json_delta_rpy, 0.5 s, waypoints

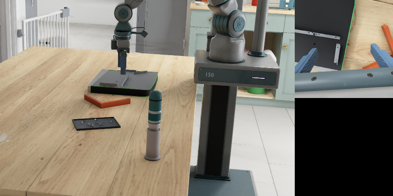R 245 -424 113, -1 0 -100, 97 24 -1, 110. Base. Camera 2161 -149 581, -95 -8 -29, -10 99 4

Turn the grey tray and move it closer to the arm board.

{"arm": {"position": {"x": 159.8, "y": 1.2, "z": -31.2}, "rotation": {"roll": 0.2, "pitch": -0.4, "yaw": 9.0}}, "base": {"forward": 0.4, "left": 0.0, "turn_left": 0.0}}
